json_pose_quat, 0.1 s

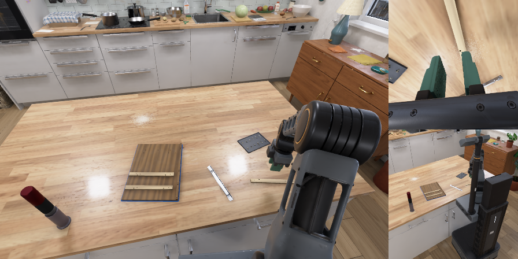R 468 -201 110, 0 0 -100, -98 20 0, 26. Base. Camera 22 161 743, 73 -5 -68, -7 -100 0
{"arm": {"position": [0.468, -0.201, 0.110], "rotation": [0.000, -0.633, 0.774, 0.002], "gripper": 0.026}, "base": [0.000, 0.000, 0.000]}

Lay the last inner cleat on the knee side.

{"arm": {"position": [0.465, -0.210, 0.110], "rotation": [0.000, -0.625, 0.780, 0.002]}, "base": [0.014, 0.000, 0.062]}
